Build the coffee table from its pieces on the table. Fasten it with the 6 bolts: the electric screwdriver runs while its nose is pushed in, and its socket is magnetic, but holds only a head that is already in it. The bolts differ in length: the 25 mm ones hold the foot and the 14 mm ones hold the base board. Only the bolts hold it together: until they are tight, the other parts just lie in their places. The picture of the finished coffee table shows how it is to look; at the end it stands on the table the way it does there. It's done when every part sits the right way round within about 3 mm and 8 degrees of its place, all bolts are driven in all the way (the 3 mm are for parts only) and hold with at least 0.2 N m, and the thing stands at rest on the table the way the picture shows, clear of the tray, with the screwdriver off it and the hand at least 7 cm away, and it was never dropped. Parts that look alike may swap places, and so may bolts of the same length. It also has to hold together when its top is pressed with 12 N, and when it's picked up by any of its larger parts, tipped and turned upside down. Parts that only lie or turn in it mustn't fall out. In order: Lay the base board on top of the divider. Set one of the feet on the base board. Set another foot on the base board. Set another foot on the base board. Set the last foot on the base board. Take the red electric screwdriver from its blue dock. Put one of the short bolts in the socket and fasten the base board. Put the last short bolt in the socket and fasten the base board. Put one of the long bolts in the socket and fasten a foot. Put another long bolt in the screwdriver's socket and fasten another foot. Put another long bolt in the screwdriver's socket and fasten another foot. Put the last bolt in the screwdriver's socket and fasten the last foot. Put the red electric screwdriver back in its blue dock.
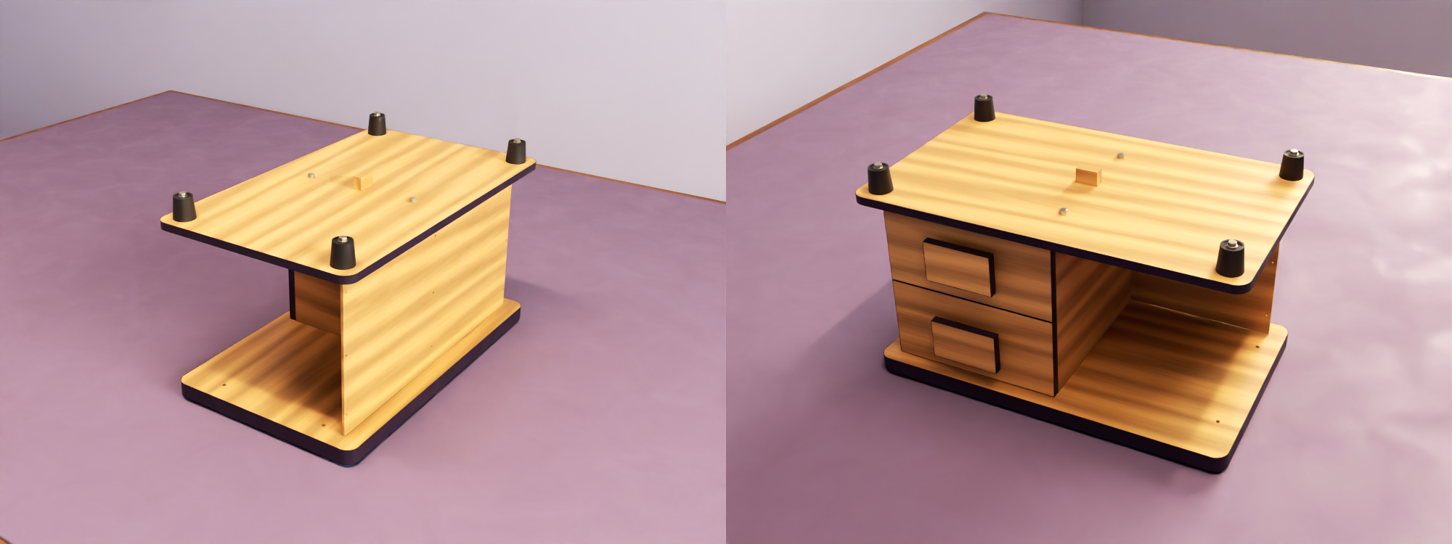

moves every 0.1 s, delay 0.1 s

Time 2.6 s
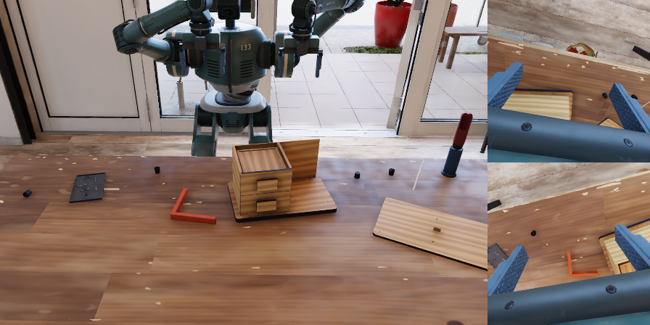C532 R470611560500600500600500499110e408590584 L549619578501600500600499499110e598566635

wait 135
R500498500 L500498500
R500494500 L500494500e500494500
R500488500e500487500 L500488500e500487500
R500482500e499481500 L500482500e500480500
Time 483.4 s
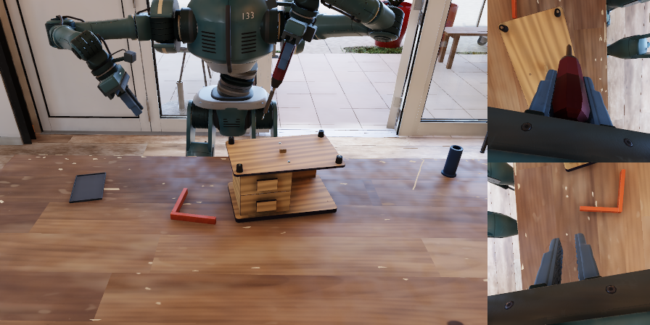C532 R427623513548588506512500401018e360582572 L531589515474596509533500594031e603568545

R470510498499497509500 L536499506496511491500e513494517
R480507499499498506500 L538501508496510491500e515489523
R488504500500499504500 L538501509496510491500e516491526
R494502500500499502500e500497501 L537501512495510492500
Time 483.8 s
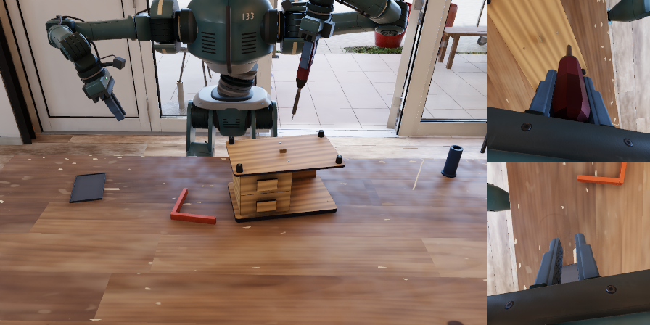C532 R415626512538592506516500401018e359583574 L547590518488599505547501589031e609566553

L533502511495509492500
L528506510496507493500e513502522
L521510507498505496500
L511512503499503498500
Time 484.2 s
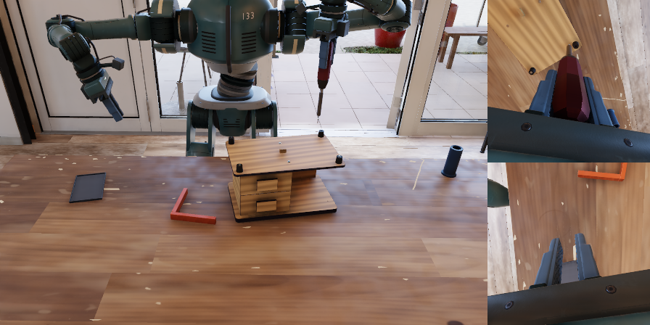C532 R415627512536593506517500401018e359582574 L560592522499600500557501582031e615566563

L503512500
R500500500 L499509499
L499504499
L500501500
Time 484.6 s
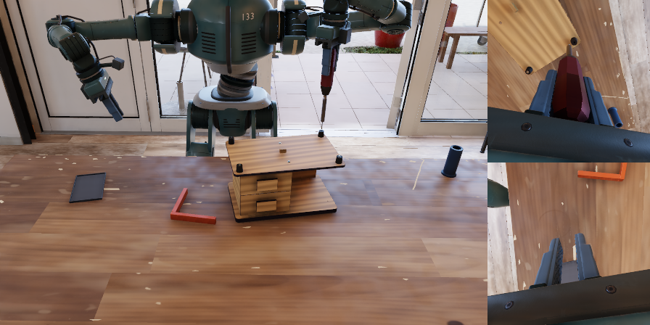C532 R415626512536593506517500401018e359582574 L562597522501600499559500581031e617568566

hold
hold
hold
hold
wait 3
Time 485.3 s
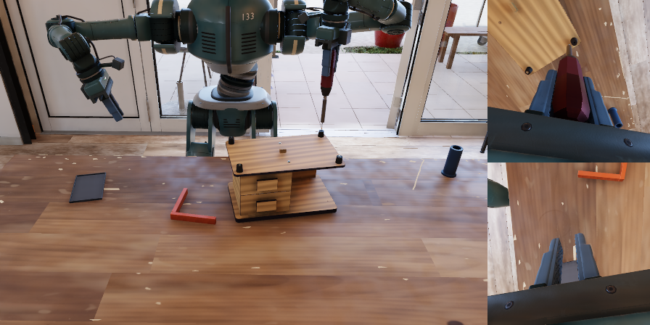C532 R415626512536593506517500401018e359582574 L562597522500600499559500581031e617568566

hold
hold
hold
hold
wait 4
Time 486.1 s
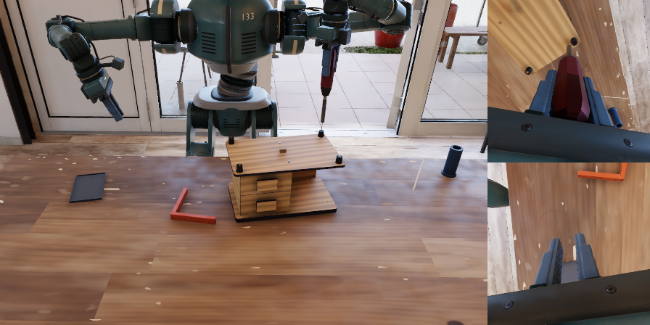C532 R415626512536593506517500401018e359582574 L562597522500600499559500581031e617568566

hold
hold
hold
hold
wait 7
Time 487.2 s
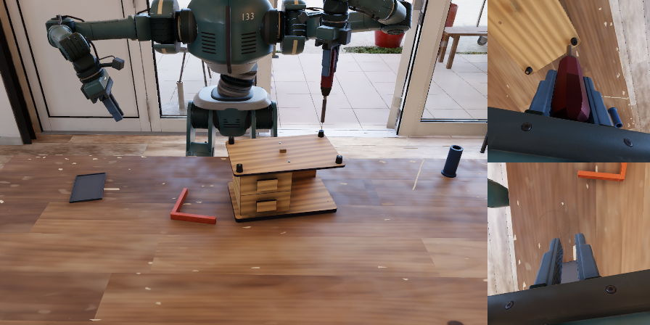C532 R415626512536593506517500401018e359582574 L562597522500600499559500581031e617568566

hold
hold
hold
hold
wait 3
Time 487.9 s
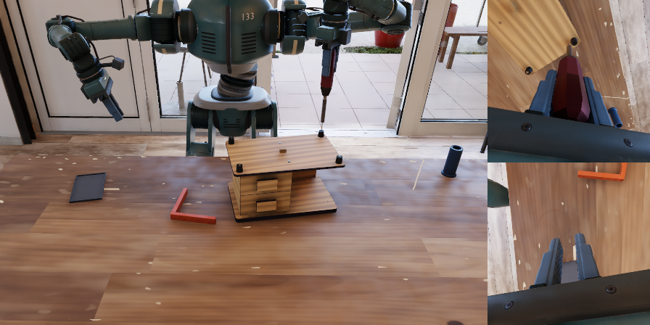C532 R415626512536593506517500401018e359582574 L562597522500600499559500581031e617568566

hold
hold
hold
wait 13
L500499502
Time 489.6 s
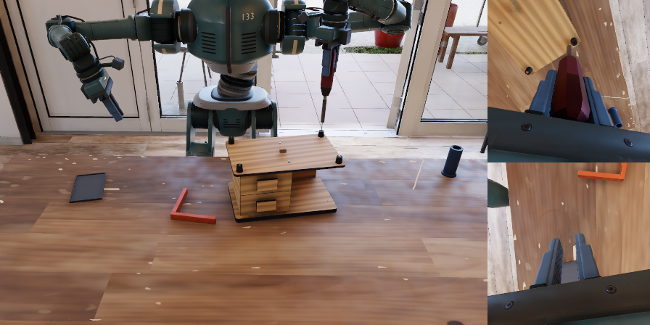C532 R415626512536593506517500401018e359582574 L562597522500600499559500581031e617568566

L501500505
L502500507
L501500509
L500501507
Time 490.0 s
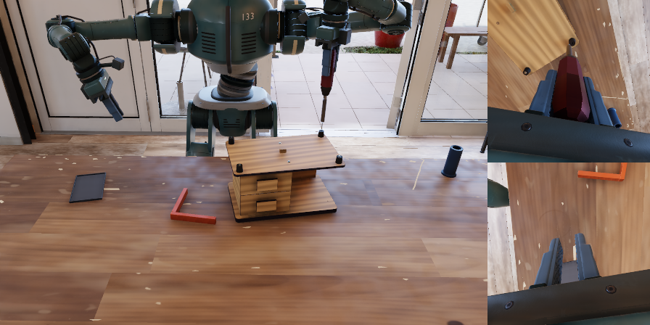C532 R415626512536593506517500401018e359582574 L562597524500600499558500581031e618569567

L501503503
L501503501
hold
hold
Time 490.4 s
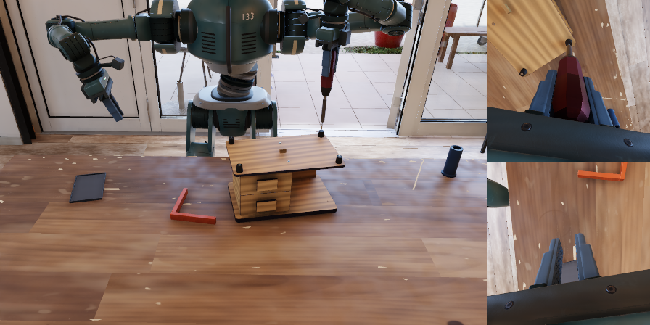C532 R415626512536593506517500401018e359582574 L562598526500600499558500581031e618570569

hold
hold
hold
hold
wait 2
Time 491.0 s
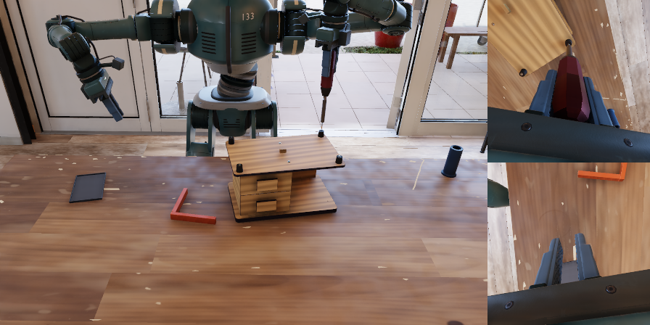C532 R415626512536593506517500401018e359582574 L562599526500600499559500581031e618570569

L500500500
hold
L499502500
L499503500
L499504500
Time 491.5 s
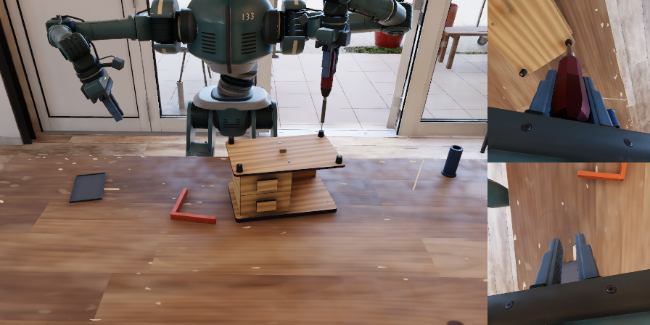C532 R415626512536593506517500401018e359582574 L562599526500600499559500581031e618570569

L500504500
L500504500
L499505500
L499505501
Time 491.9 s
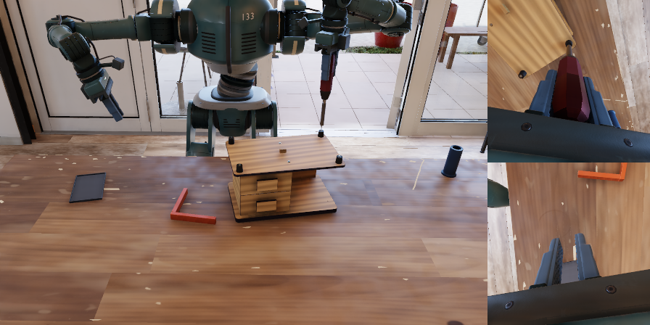C532 R415626512536593506517500401018e359582574 L562601526500600499558500581031e619571569

L500505501
L500504500
L500504499
L500505499
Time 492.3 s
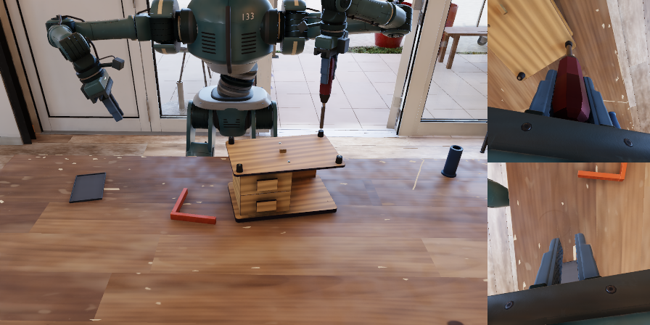C532 R415626512536593506517500401018e359582574 L562604526501600499559500581031e619572570

L500499500
hold
hold
hold
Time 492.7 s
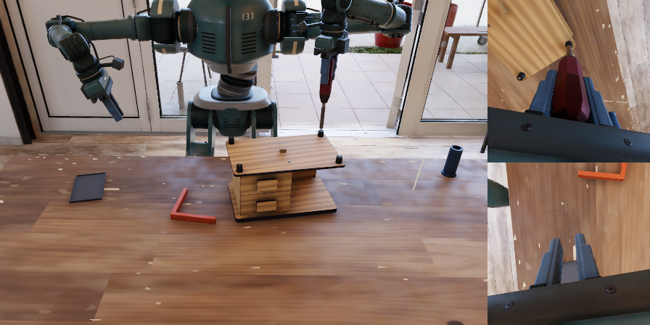C532 R415626512536593506517500401018e359582574 L562604526500600499559500581031e619572569

hold
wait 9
L500500501
hold
L499501501
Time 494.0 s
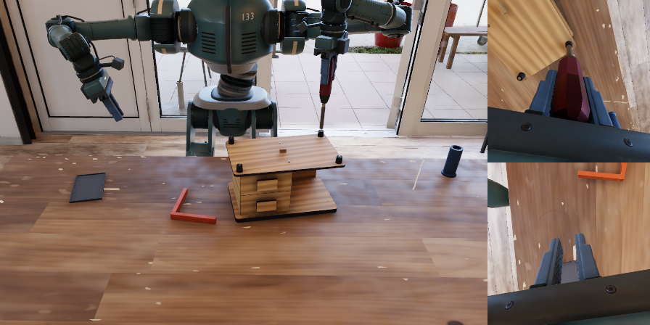C532 R415626512536593506517500401018e359582574 L562604526500600499559500581031e619572570

L499501500
L498500499
L499500498
L500500498
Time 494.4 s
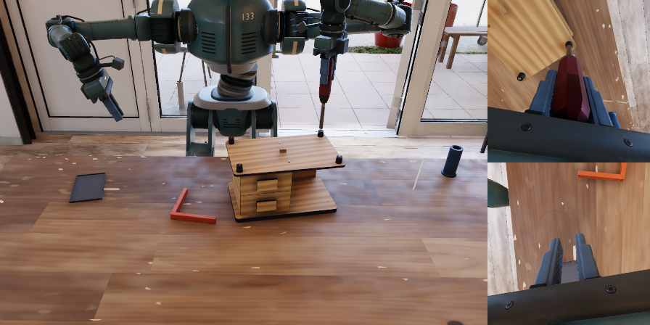C532 R415626512536593506517500401018e359582574 L562604526501600499559500581031e619572569

L501500499
L502500500
hold
L501500501
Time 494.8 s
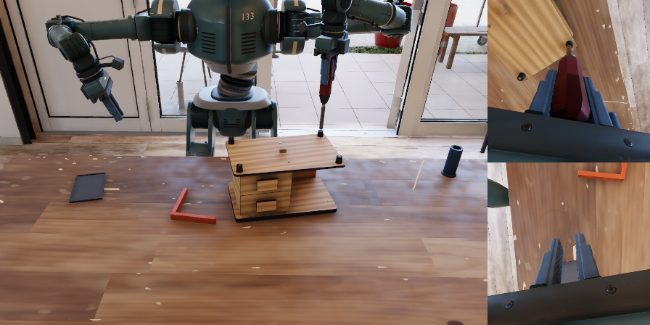C532 R415626512536593506517500401018e359582574 L562604526500600499559500581031e619572569

hold
L500500502
L500500501
L499500500
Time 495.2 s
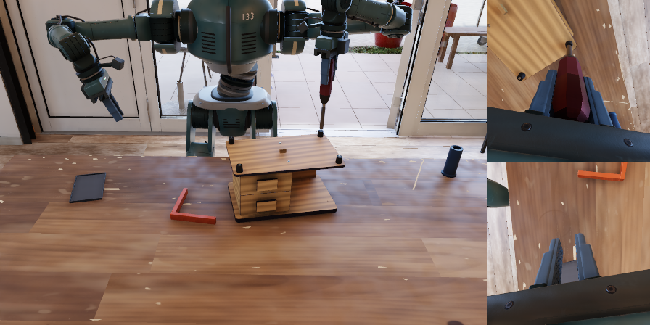C532 R415626512536593506517500401018e359582574 L562604526500600499559501581031e619572570

hold
hold
hold
hold
Le497526487
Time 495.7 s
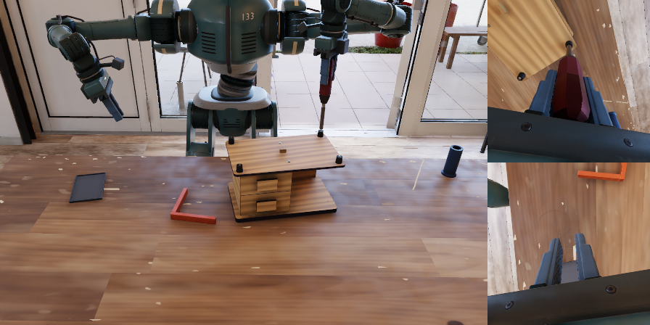C532 R415626512536593506517500401018e359582574 L562604526501600499559500581031e619572569

L500500500
hold
hold
L500501500
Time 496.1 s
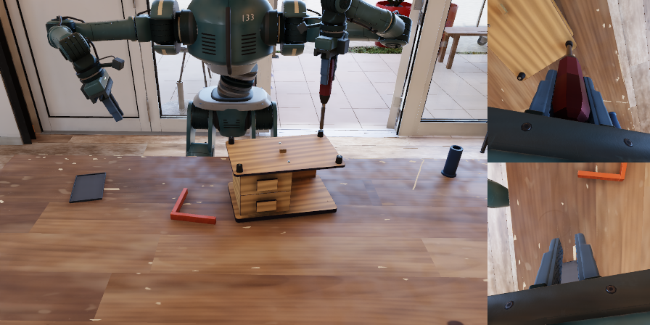C532 R415626512536593506517500401018e359583574 L562604526501600499558500581031e618579566

L500503500
L500504500
L500504500
L500504500
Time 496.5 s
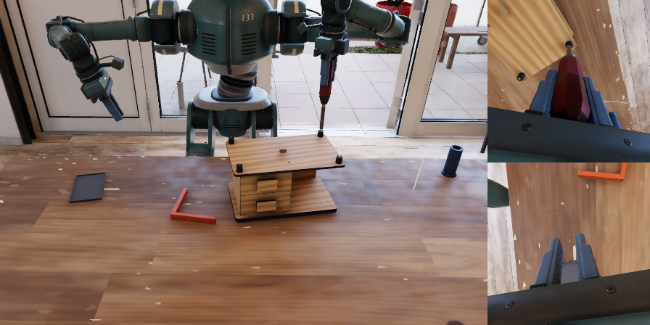C532 R415626512536593506517500401018e359583574 L562605526501600499558500581031e618579566

hold
L501504500
hold
L500505500
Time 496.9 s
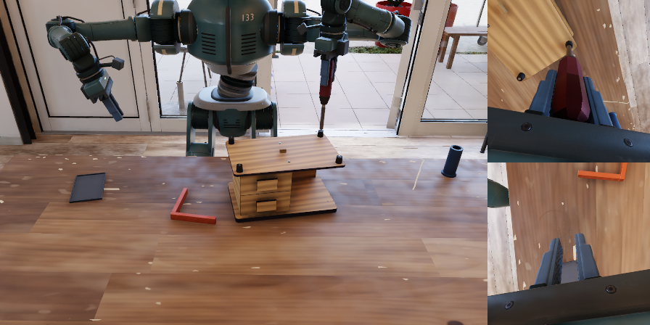C532 R415626512537593506517500401018e359583574 L562605526500600499558501581031e618579567

hold
L500504500
hold
L500505500
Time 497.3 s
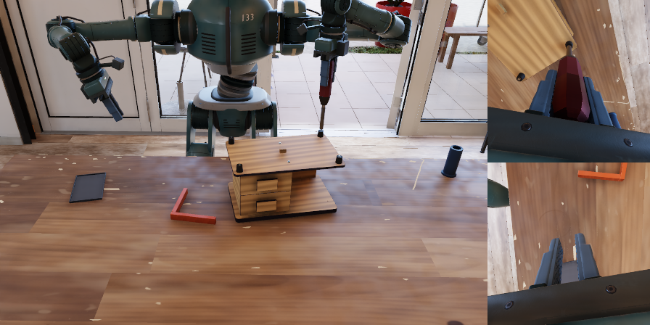C532 R414626512537593506517500401018e359583574 L562605526501600499558501581031e619579567

hold
hold
hold
hold
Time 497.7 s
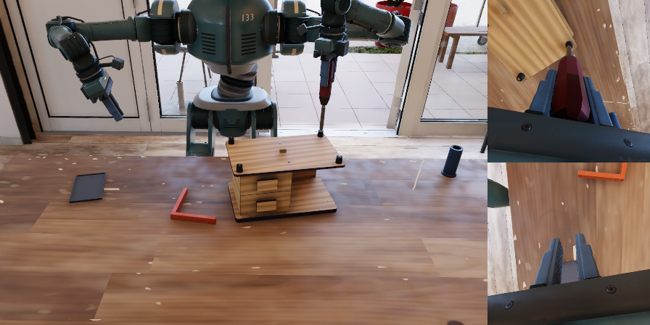C532 R414626512537593506517500401018e359583574 L562605526501600499558501581031e619579567

hold
Le497520492
Re500497500
Le499509497
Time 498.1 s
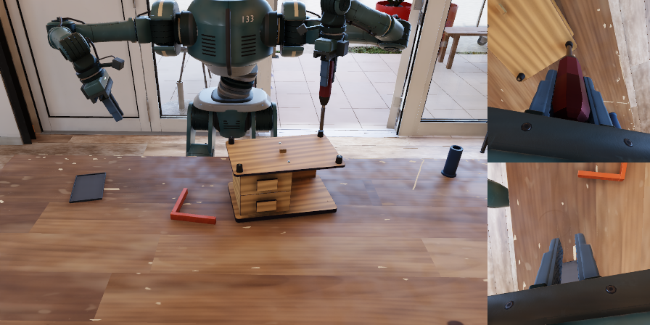C532 R414627512537593506517500401018e359584574 L562606526501600499558501581031e618582566

hold
L500505500
hold
hold
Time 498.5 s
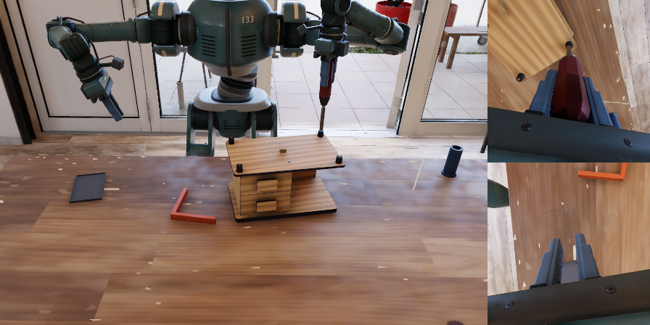C532 R414626512537593506517500401018e359584574 L562606526501600499558500581031e618584565

L500505500
hold
hold
hold
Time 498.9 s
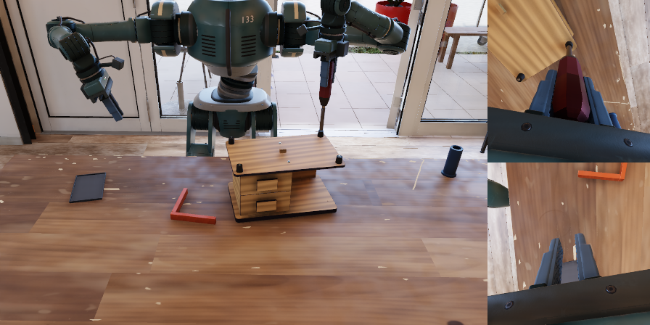C532 R414626512537593506517500401018e359584574 L562606526501600499558501581031e618584565

hold
hold
L501505500
hold
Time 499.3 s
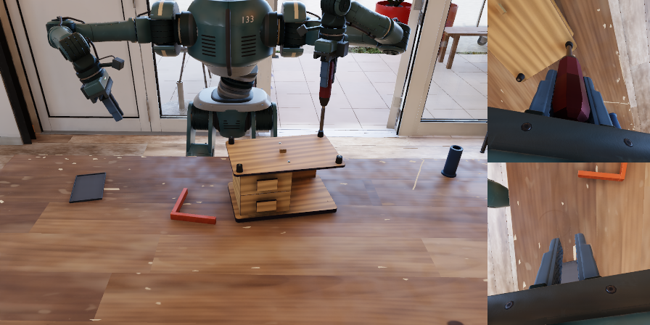C532 R414626512537593506517500401018e359584574 L562606526501600499558501581031e618584565

hold
L500505500
hold
hold
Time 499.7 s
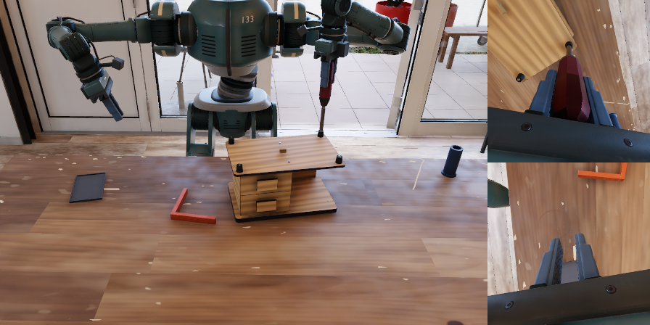C532 R414626512537593506517500401018e359584574 L562606526500600499558501581031e618584565

hold
hold
L500505500
hold
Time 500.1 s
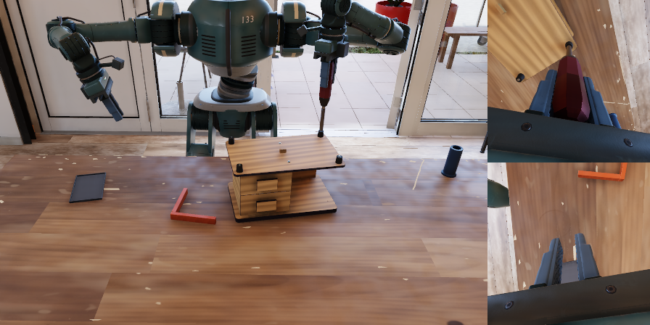C532 R414626512537593506517500401018e359584574 L562606526500600499558501581031e618584565

hold
hold
L500505500
hold
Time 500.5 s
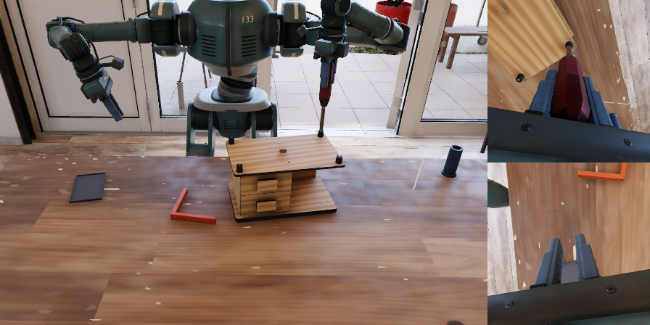C532 R414626512537593506517500401018e359584574 L562606526500600499558501581031e618584565

hold
hold
L500505500
hold
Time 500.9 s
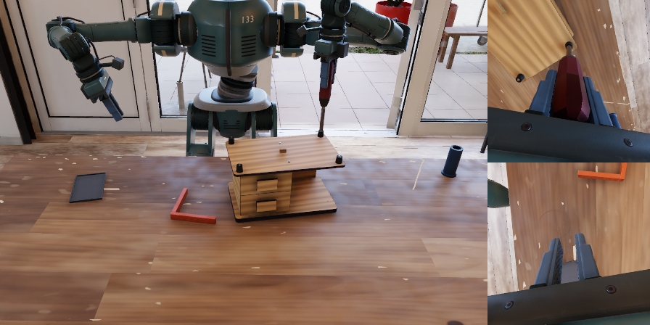C532 R414626512537593506517500401018e359584574 L562607526501600499558501581031e618584565

hold
hold
L500505500
hold
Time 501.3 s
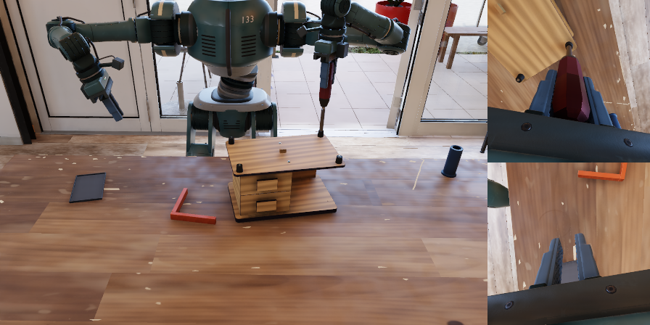C532 R414626512537593506517500401018e359584574 L562607526501600499558501581031e618584565

hold
hold
L500505500
hold
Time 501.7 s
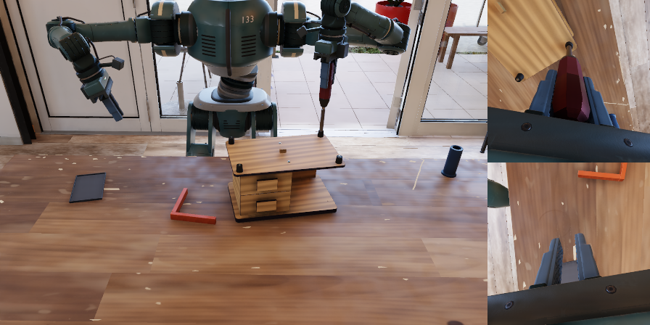C532 R414626512537593506517500401018e359584574 L562607526501600499558501582031e618584565

hold
hold
hold
Le499508498
Re500500500
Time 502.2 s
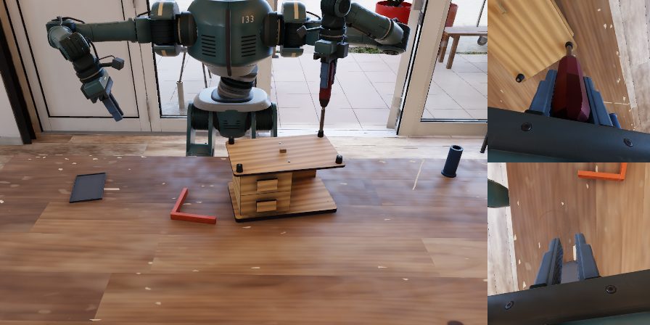C532 R414626512537593506517500401018e359584574 L562607526501600499558501581031e618584565

Le500505500
Re500496500
Le500505500
Re500495500
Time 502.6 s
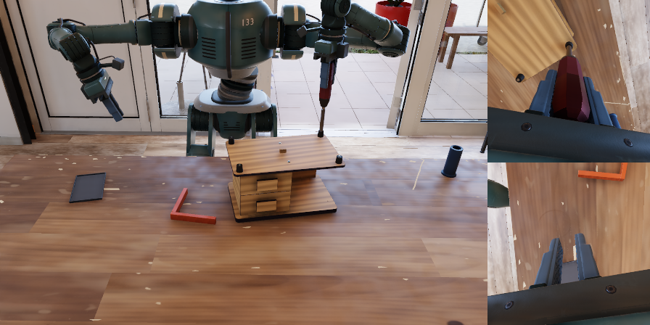C532 R414627512536593507517500401018e359585574 L562607526501600499558501581031e618585565

Le500505500
Re500496500
Le500505500
Re500495500
